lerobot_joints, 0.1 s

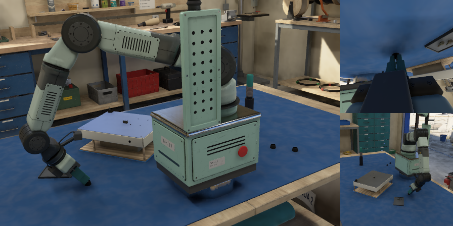R joints -68 67 2 89 -23 58 -11, 202 330 27, 11 -56 -82, 99 17 2, 8. Camera -847 588 608, 82 -46 -34, -50 -86 -5
{"j1.pos": -68.3, "j2.pos": 66.7, "j3.pos": 2.4, "j4.pos": 89.1, "j5.pos": -23.3, "j6.pos": 57.7, "j7.pos": -11.2, "grip.pos": 9}

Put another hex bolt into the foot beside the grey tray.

{"j1.pos": -67.2, "j2.pos": 66.8, "j3.pos": 4.0, "j4.pos": 89.2, "j5.pos": -25.1, "j6.pos": 58.2, "j7.pos": -9.9, "grip.pos": 1}
